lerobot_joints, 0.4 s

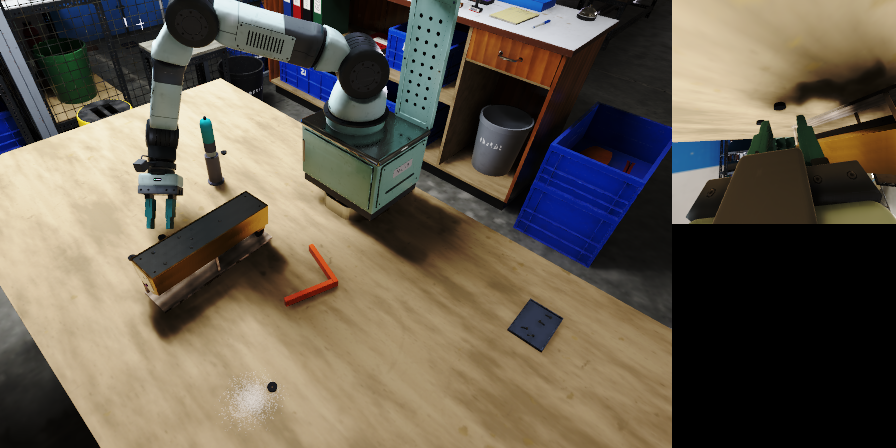R joints 36 66 -8 97 81 53 23, 470 -241 43, 50 50 -70, -71 70 0, 36. Camera 754 585 790, -55 -48 -68, -69 72 4
{"j1.pos": 36.2, "j2.pos": 65.9, "j3.pos": -7.7, "j4.pos": 96.6, "j5.pos": 81.2, "j6.pos": 52.8, "j7.pos": 23.1, "grip.pos": 38}

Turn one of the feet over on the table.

{"j1.pos": 36.2, "j2.pos": 66.2, "j3.pos": -7.7, "j4.pos": 96.3, "j5.pos": 81.3, "j6.pos": 52.7, "j7.pos": 23.1, "grip.pos": 34}
